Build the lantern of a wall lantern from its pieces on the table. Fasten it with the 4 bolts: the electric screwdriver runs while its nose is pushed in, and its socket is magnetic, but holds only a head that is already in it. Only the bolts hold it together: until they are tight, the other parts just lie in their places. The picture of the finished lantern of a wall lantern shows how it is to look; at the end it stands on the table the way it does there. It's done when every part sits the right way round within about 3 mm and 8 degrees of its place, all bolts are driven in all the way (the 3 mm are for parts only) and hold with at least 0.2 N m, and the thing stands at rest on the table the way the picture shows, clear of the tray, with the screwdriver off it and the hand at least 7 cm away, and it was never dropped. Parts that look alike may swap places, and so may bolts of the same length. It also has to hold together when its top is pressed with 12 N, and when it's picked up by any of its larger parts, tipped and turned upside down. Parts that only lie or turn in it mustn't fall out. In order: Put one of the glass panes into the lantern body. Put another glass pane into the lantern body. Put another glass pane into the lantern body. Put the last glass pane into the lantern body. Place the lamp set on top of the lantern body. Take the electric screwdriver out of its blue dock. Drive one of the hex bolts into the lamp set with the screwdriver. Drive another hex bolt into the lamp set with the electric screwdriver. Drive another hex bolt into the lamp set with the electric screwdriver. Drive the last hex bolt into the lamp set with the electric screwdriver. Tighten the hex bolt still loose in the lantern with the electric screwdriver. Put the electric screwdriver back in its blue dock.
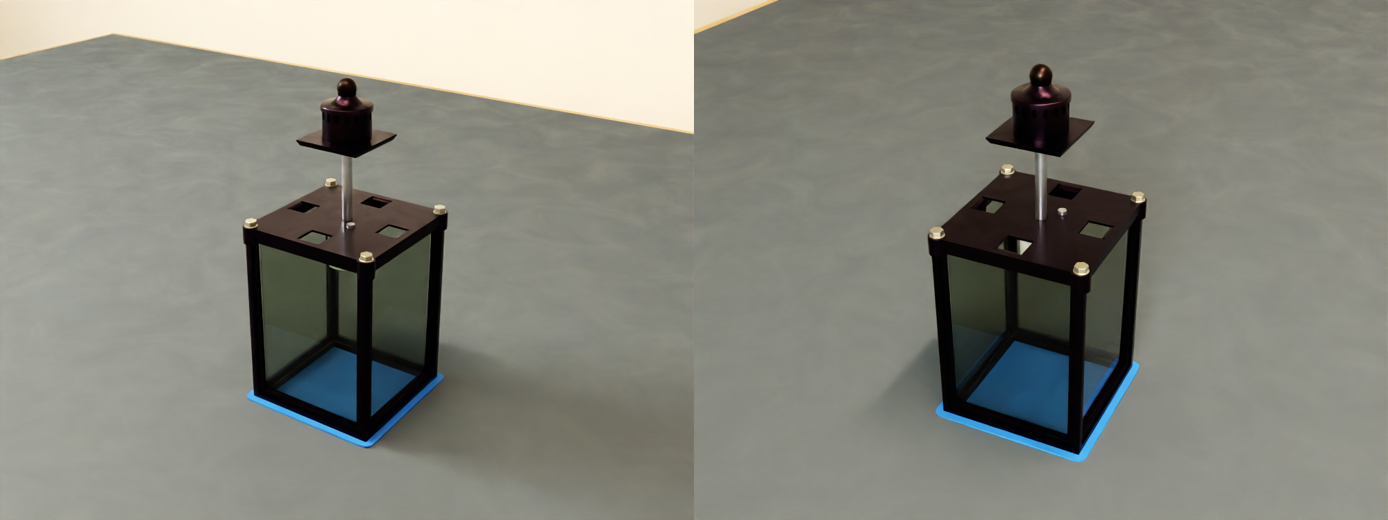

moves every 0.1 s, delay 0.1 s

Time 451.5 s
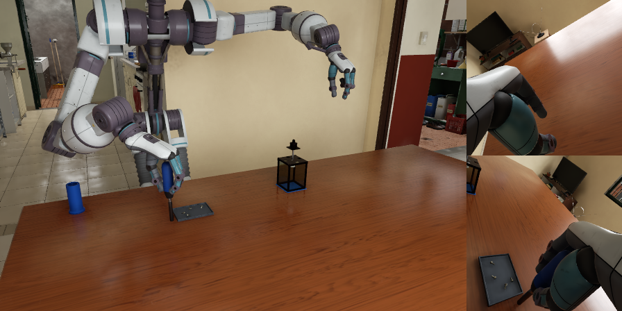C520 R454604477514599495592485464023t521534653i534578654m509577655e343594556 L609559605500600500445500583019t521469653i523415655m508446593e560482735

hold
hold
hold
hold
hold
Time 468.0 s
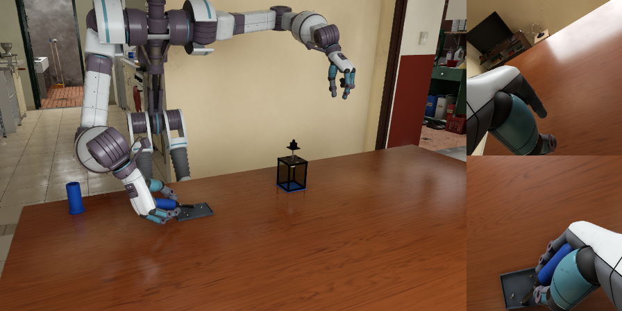C520 R456620479556552564505575434017t521537653i533576654m509574654e368598558 L609559605500600500445500583019t521469653i523415655m508446593e560482735

R505500504496496495500
R502499504496499497500
R498500505498504498500
R495500506498507498500
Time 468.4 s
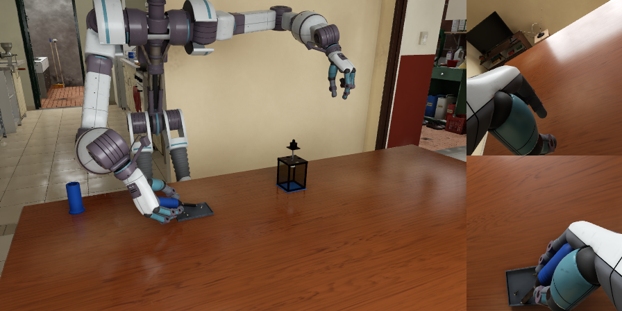C520 R458620480557552564512572431017t521537653i533576654m509574654e368600560 L609559605500600500445500583019t521469653i523415655m508446593e560482735

R495500507498508498500
R495500507498507499500t502522493e489508516
R497500506498506499500e486505512
R499500505497503497500e484503509
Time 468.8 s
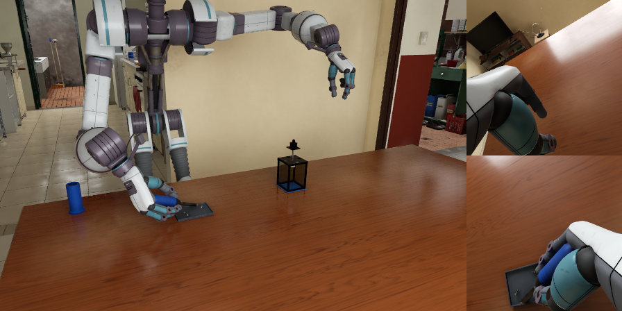C520 R456620482564552557506570429017t521537653i533576654m509574654e365603567 L609559605500600500445500583019t521469653i523415655m508446593e560482735

R503500505496500495500e486502507
R504501504495498495500
R505501503494497495500
R506501503494496495500
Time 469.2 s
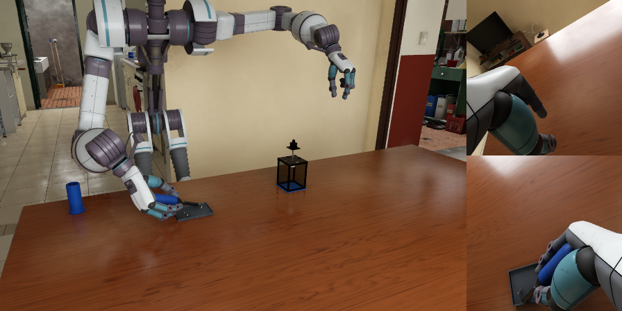C520 R457620484568550554511565425017t521537652i533576654m509574654e359604570 L609559605500600500445500583019t521469653i523415655m508446593e560482735

R506501503494496495500
R506501503495497495500
R505500503495497496500
R505500502
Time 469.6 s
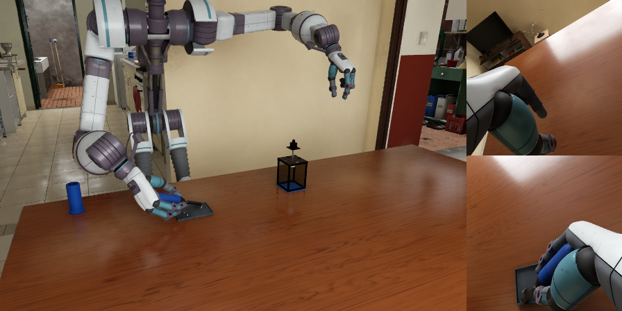C520 R460620485569549554520559422017t521537652i533576654m509574654e359605573 L609559605500600500445500583019t521469653i523415655m508446593e560482735

R504500502498499499500
R503501502
R502500502
hold
